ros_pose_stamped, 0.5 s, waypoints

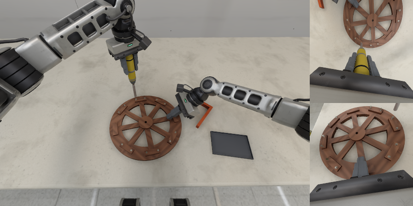R 433 -65 26, -15 66 -74, 97 23 0, 0. L 528 91 208, 0 0 -100, -60 80 0, 30. Base. Head 0 53. Camera 113 0 546, 60 0 -80, 0 -100 0
right_pose: {position: {x: 0.4330, y: -0.0648, z: 0.0264}, orientation: {x: -0.577, y: -0.732, z: -0.227, w: 0.284}}
right_gripper: {position: 0.0000}
left_pose: {position: {x: 0.5283, y: 0.0908, z: 0.2078}, orientation: {x: -0.317, y: 0.949, z: 0.000, w: 0.000}}
left_gripper: {position: 0.0299}
base: {forward: 0.0000, left: 0.0000, turn_left: 0.000}
head: {pan: 0.001, tilt: 0.925}

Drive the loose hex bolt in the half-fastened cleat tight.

right_pose: {position: {x: 0.4310, y: -0.0648, z: 0.0185}, orientation: {x: -0.578, y: -0.732, z: -0.222, w: 0.283}}
left_pose: {position: {x: 0.5290, y: 0.0906, z: 0.1977}, orientation: {x: -0.317, y: 0.949, z: 0.000, w: 0.000}}
left_gripper: {position: 0.0199}
base: {forward: -0.0001, left: 0.0000, turn_left: 0.000}
head: {pan: 0.000, tilt: 0.925}
